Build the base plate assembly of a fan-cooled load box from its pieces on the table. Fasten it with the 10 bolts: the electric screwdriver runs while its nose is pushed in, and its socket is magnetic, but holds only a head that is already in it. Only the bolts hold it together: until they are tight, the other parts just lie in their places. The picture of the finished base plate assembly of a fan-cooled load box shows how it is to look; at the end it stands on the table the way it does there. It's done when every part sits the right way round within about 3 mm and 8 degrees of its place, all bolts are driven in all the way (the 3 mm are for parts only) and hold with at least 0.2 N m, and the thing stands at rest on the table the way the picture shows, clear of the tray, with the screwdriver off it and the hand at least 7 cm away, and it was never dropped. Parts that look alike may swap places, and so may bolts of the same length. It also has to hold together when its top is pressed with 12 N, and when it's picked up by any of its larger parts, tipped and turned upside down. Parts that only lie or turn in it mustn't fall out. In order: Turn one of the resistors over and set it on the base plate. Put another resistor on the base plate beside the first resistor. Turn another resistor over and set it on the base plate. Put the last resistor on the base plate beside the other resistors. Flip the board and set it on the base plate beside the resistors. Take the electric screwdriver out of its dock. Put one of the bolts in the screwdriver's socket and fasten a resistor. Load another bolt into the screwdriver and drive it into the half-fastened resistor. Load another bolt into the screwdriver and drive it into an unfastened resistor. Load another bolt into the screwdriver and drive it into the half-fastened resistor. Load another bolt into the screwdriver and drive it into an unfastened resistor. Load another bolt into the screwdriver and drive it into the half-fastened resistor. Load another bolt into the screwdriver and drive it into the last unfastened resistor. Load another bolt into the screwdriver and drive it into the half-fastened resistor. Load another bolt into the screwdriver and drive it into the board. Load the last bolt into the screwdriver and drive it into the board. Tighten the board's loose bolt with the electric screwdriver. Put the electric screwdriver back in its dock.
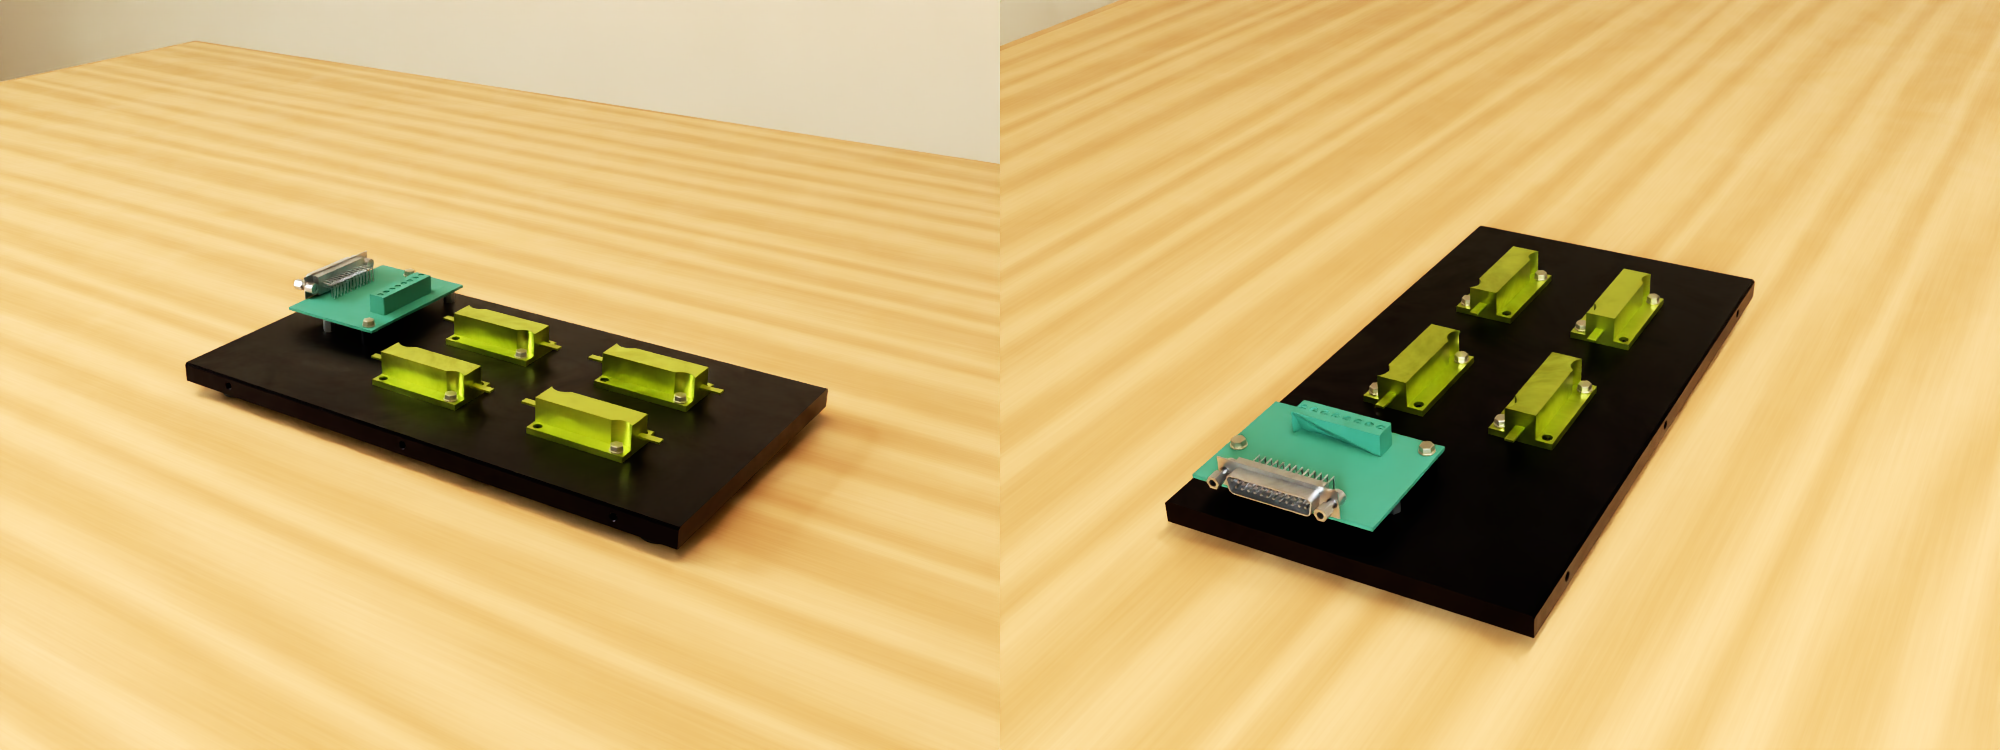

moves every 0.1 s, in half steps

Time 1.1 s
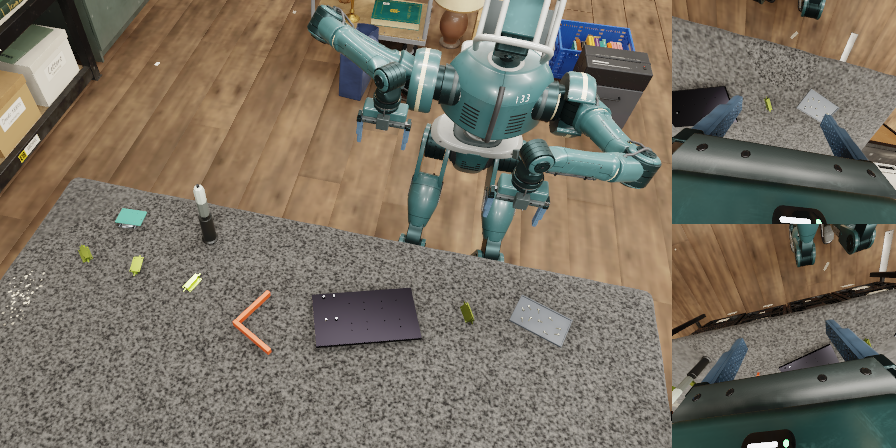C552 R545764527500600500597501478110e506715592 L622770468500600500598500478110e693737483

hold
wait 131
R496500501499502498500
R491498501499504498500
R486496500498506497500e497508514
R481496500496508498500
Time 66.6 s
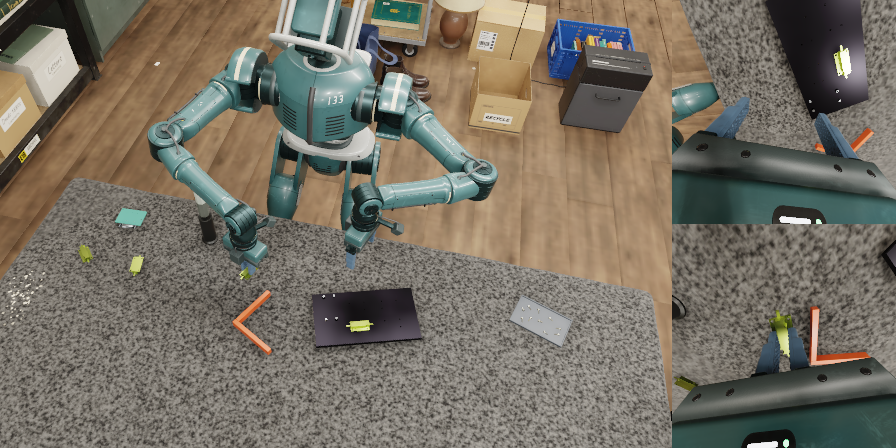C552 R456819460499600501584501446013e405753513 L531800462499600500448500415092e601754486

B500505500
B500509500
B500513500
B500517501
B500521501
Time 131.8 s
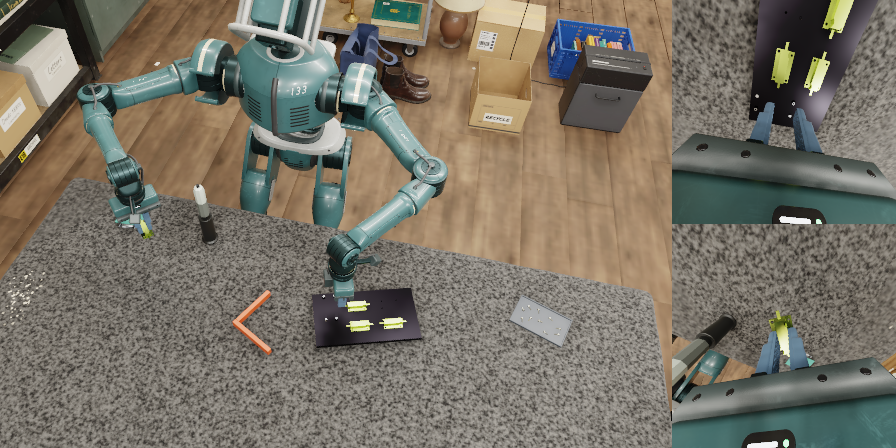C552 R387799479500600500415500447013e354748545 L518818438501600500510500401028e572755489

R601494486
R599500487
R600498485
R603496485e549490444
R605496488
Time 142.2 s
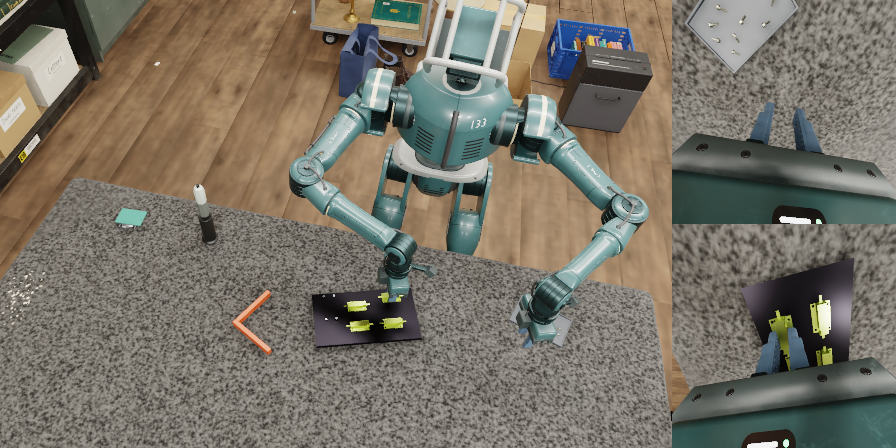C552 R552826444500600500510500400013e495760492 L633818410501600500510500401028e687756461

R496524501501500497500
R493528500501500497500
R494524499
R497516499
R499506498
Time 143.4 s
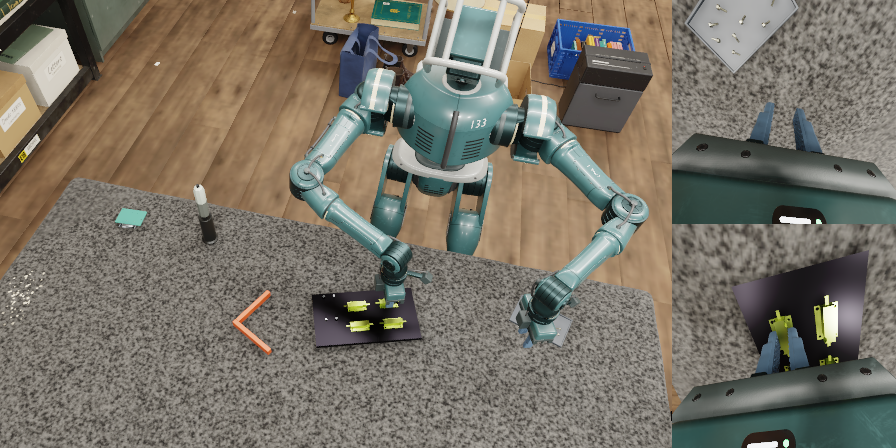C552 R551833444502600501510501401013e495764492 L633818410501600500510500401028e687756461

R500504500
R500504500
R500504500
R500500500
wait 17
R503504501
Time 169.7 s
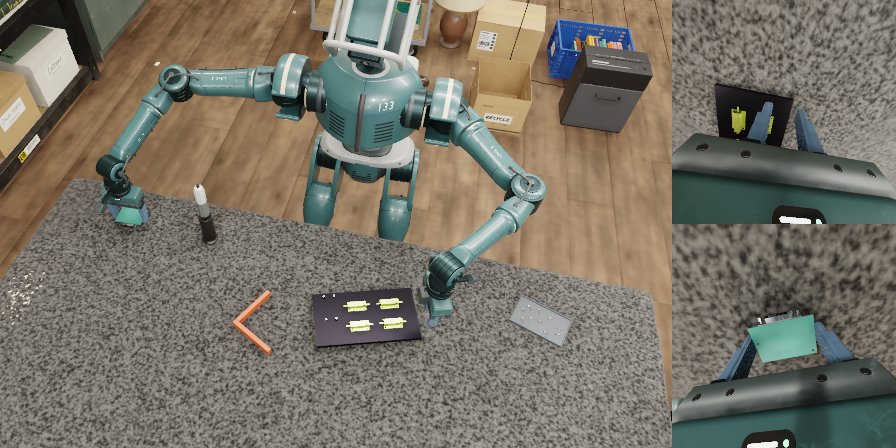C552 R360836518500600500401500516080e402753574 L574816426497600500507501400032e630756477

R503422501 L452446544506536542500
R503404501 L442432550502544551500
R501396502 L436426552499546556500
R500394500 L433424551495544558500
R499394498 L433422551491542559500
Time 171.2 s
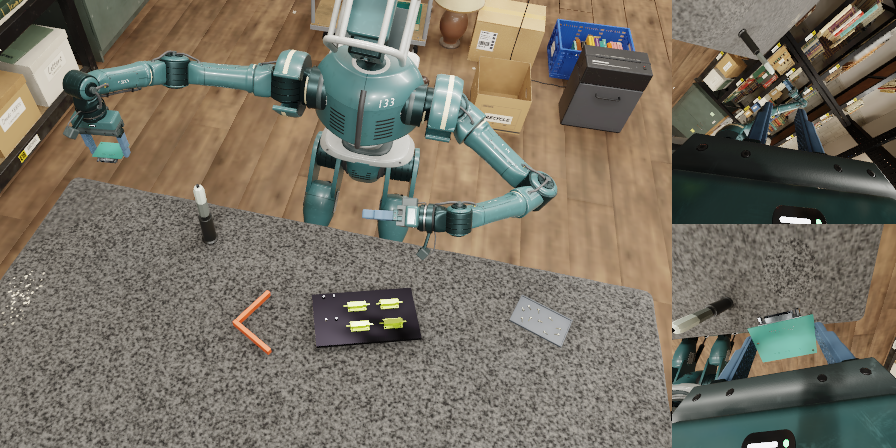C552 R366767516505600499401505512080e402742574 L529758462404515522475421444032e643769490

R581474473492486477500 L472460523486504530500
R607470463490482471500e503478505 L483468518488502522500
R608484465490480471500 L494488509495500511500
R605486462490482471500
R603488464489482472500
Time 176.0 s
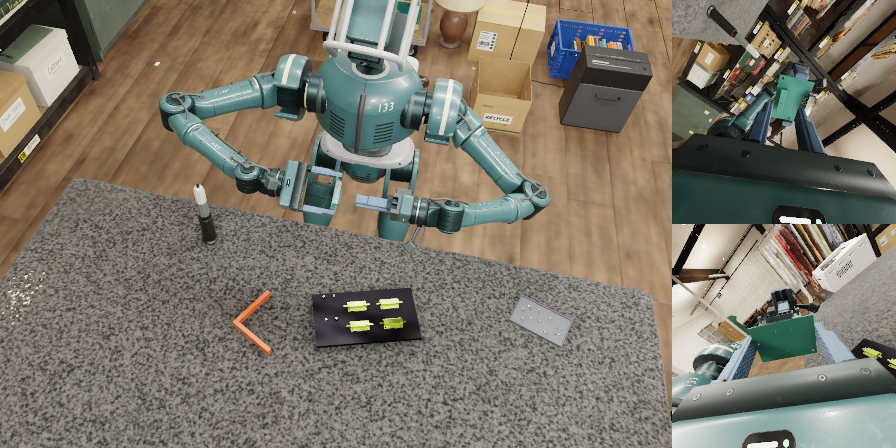C552 R514748467598501479481549415080e410745534 L525752466403501523487414450032e640775489

L479502509
L469502511497502499500
L463502513
L463502513
L470500513
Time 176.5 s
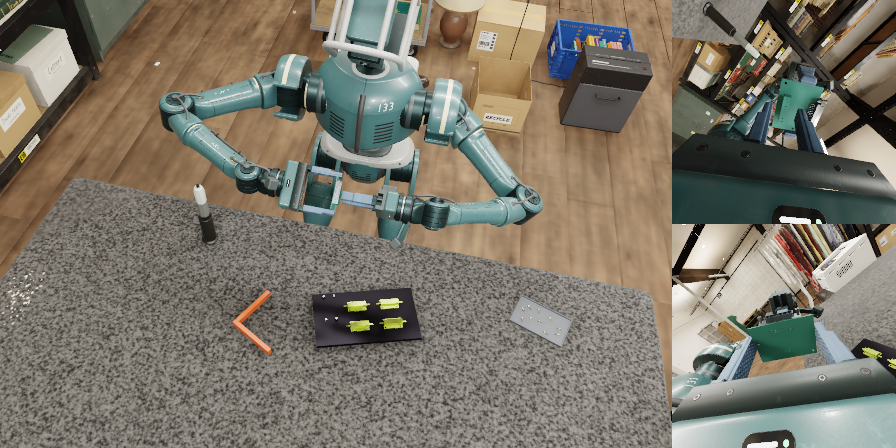C552 R514748467598501479481549415080e410745533 L516752469403502524487414451032e635775485

L479500509
L489500505
L496500501
hold
hold
L500500500500500500468
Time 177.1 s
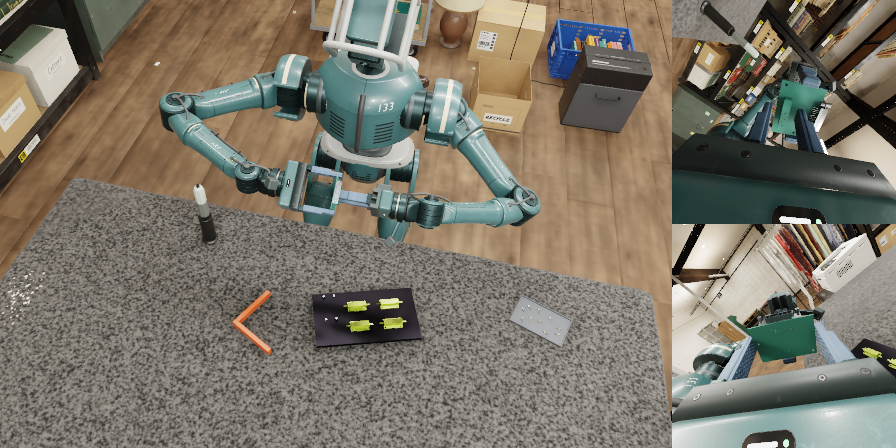C552 R514748467598501479481549415080e410745533 L514752470403502524487414451032e633775483

hold
hold
hold
hold
hold
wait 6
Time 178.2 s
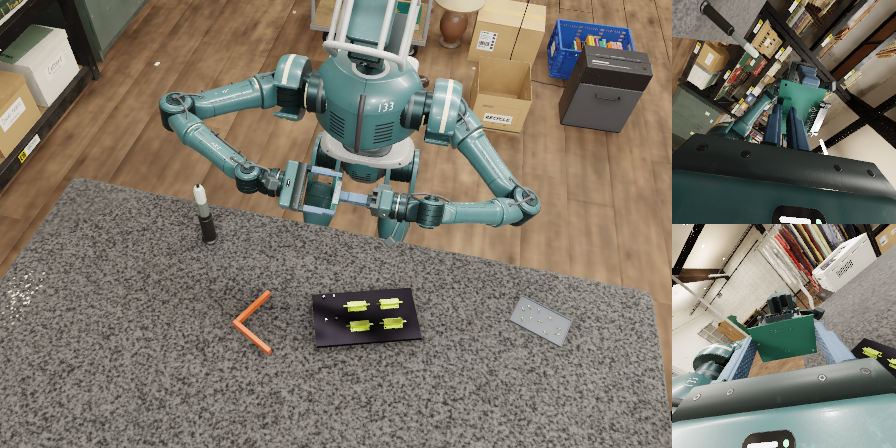C552 R514748467598501479481549415080e410745533 L514752470403502524487414451009e633775483

R500500500500500500520
hold
hold
R500500500
L500500500
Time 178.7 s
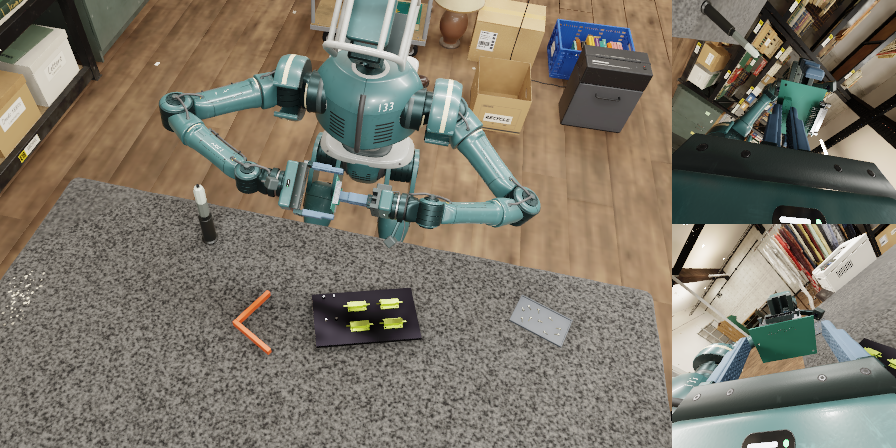C552 R514748467598501479481549415100e410745533 L514752470403502524487414451009e633775483

R489500502
R473502506 L502502499
R447504511501500502500 L498514494497500492500
R424506516502500506500 L497534488492500481500
R416524517504500521500 L496560479487502466500
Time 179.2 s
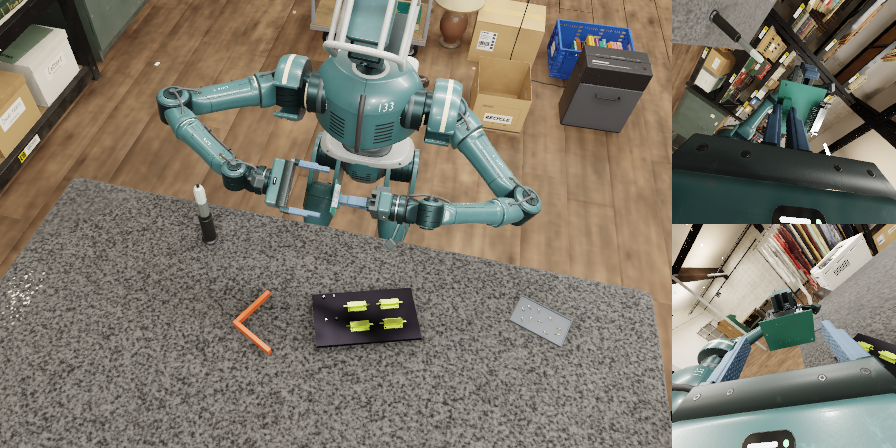C552 R504748469598503479480549415100e406745541 L514756469403508524481413454009e633773482

R421552514510500541500 L496586469483502452500
R433578511512498559500e498452526 L496600462479502442500
R443594509516498571500 L498604461478502438500
R444600510517500577500 L500602460477502436500
R439600513517500580500 L501600458477504436500
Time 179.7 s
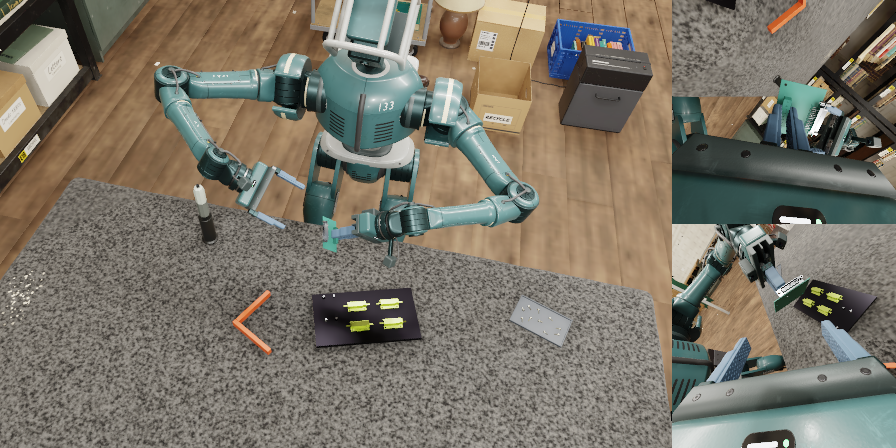C552 R486769472582555483455541421100e406734548 L513782459422559520438428470009e625761474

R436596516518500582500e523438477 L501596458477506436500
R436592518517500580500 L500594457480506437500
R437588517517500580500e531464456 L502592456480506437500
R437586517517500577500e532482443 L502592456480506437500
R448570512514500565500e530488444 L503588457483506442500
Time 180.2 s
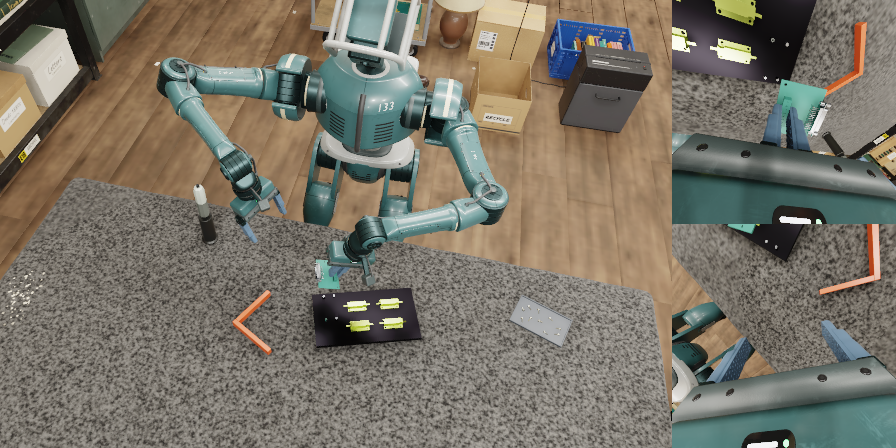C552 R468793477523597495434512426100e413723538 L514807447470595508405471485009e601753466

R462546508509500547500e524496456 L502586463485506448500
R479526504506500527500 L502572474489506462500
L500554488494504480500
L501532497497502492500
L500512500499500498500
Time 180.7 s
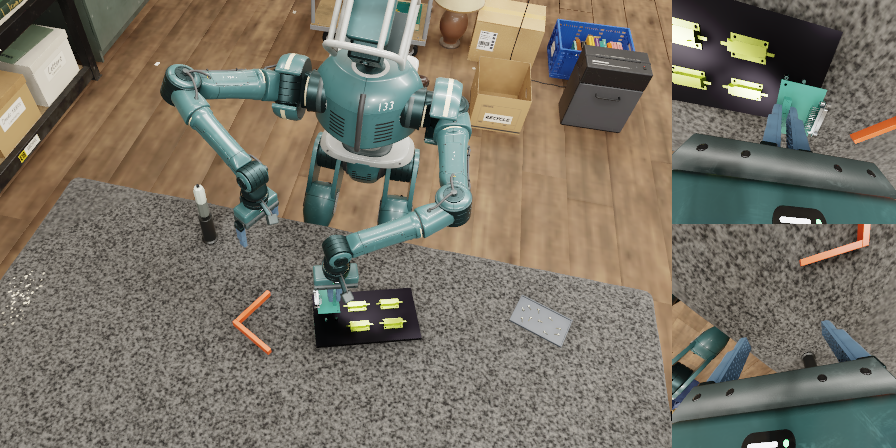C552 R463800478500600500433500426100e416722532 L514823441499600501401499490009e583755466

L498502501
hold
hold
hold
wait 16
L500506500
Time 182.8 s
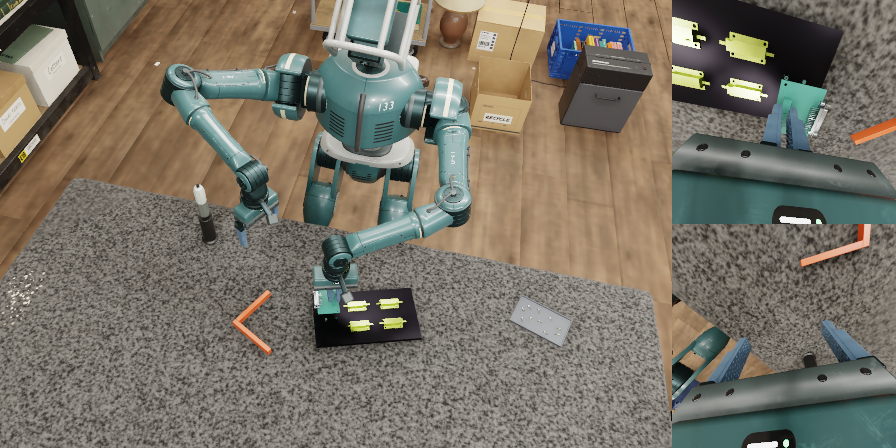C552 R463799478500600500433500426100e416722532 L514824441499600500401500490009e583755466

L497516499
L497526499
L497528499
L499524498
L500516500
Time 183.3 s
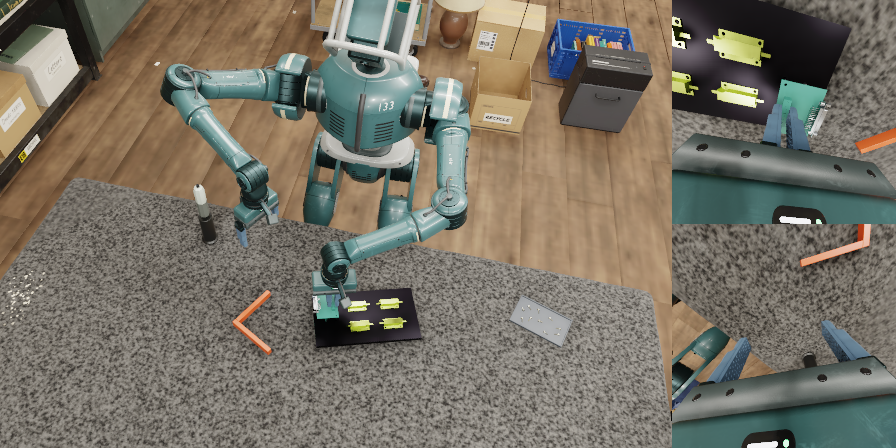C552 R463800478500600500433500426100e416722532 L514830441500600501401500490009e582758467

L500508500
hold
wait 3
L500500500
L500504500
L502506499
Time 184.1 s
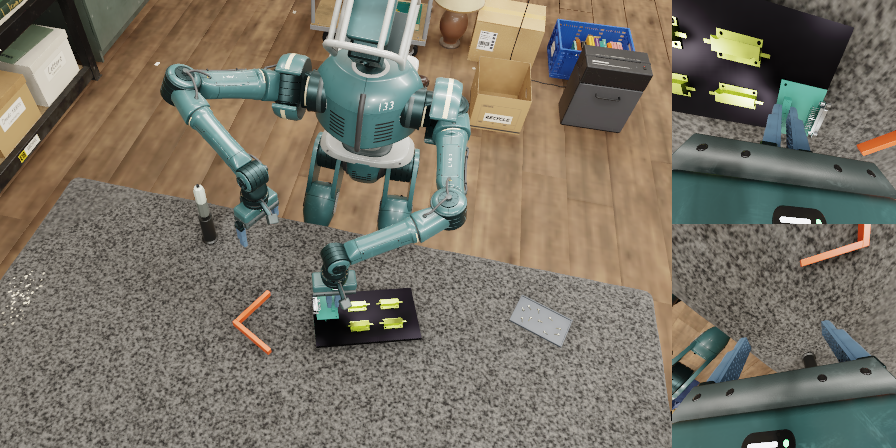C552 R463799478500600500433500426100e416722532 L514831441500600500401500490009e582759467

L502506499
L500506500
L498506501
L497504499
L499504498
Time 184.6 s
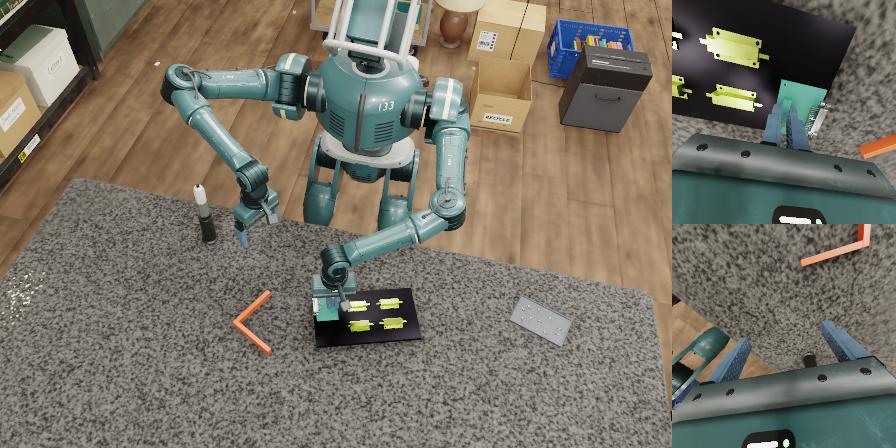C552 R463800478500600500433500426100e416722532 L514833441500600500401500490009e581760467

L500506500
L500500500
hold
hold
hold
hold
hold
hold
hold
hold
hold
hold
hold
hold
hold
hold
hold
hold
hold
hold
hold
L501500502500498500500
hold
L501502502
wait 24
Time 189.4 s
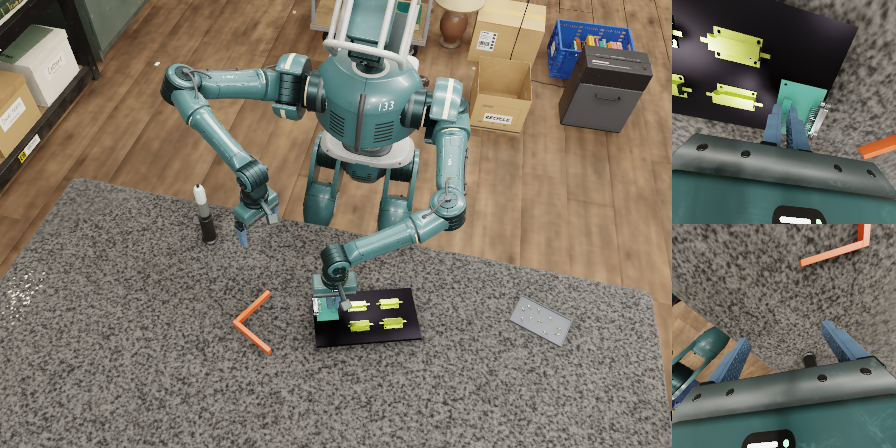C552 R463799478500600500433500426100e416722532 L514833441500600500401500489009e582760467

hold
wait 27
L500500500500500500516
hold
hold
hold
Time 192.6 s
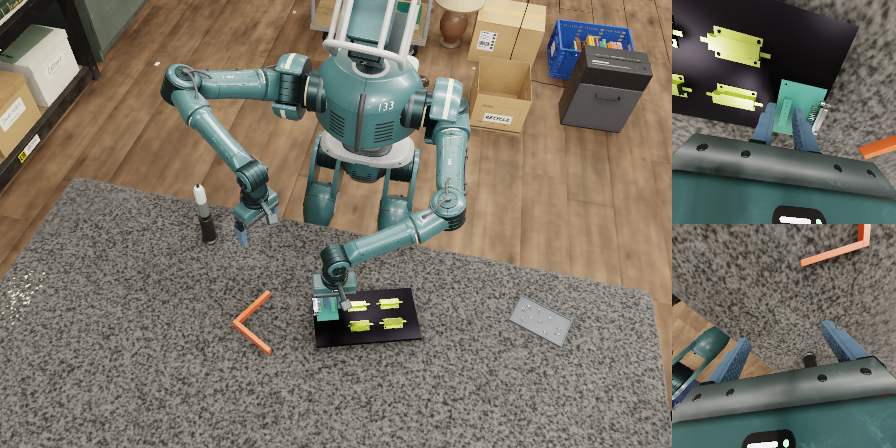C552 R463799478500600500433500426100e416722532 L514833441500600500401500489025e582760467

R500498500500500500497
R500486500 L498490501
R500470500500500500497 L498478501
R500440500500500500497 L500454500
R502412499500500500497 L503432501
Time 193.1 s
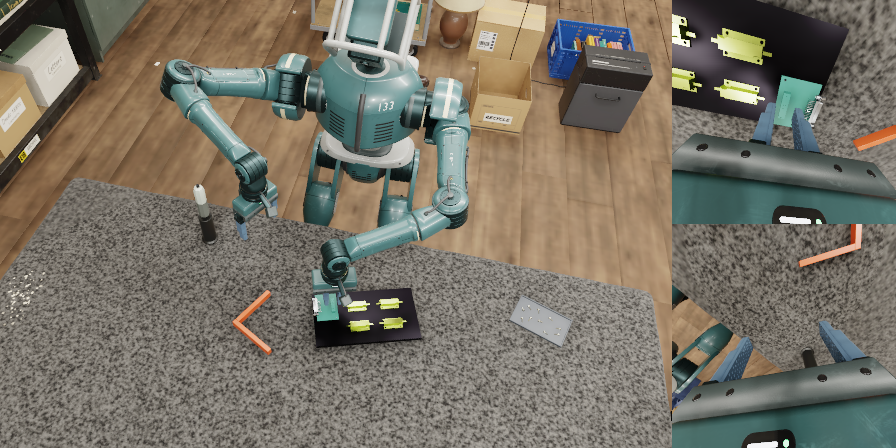C552 R463790478500600500433500426092e416720533 L514826441500600500401500489025e582757466

R503396498500500500497 L502432499
R501396502500500500497e512460518 L501446497
R484414508500502500497 L499470496502500499500
R463438520500504500497 L499488498
R440466532500504500497
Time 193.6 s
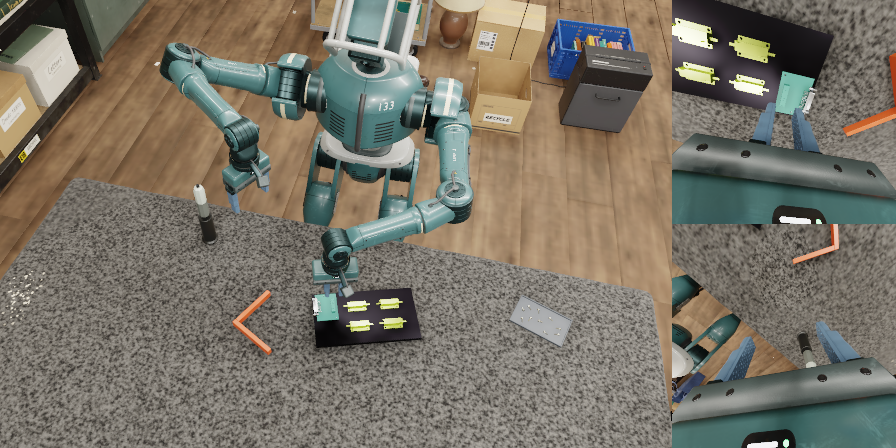C552 R458768481501600500431500427085e416713541 L514816441500600501401500489025e583751466

R423488543501506502497
R414498552503508501497
R411498554502508499497
R410498557500508500497e468546579
R411498558501508502497
